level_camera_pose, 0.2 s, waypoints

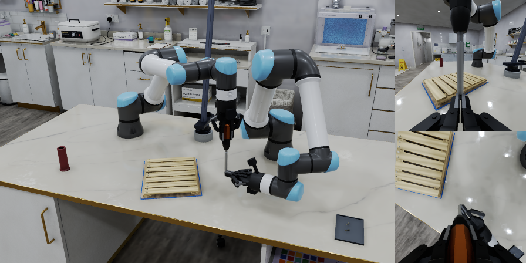R 105 632 1378, 2 100 -1, 95 -1 31, 30. L 123 807 1365, -82 5 57, 57 0 82, 2. Camera 905, -1 41 91, 100 2 0
R526658594502600499595499531030 L531702591418505557557500582002

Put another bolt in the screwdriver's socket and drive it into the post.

R526658594501600498595499531021 L531702591418505557557500582009
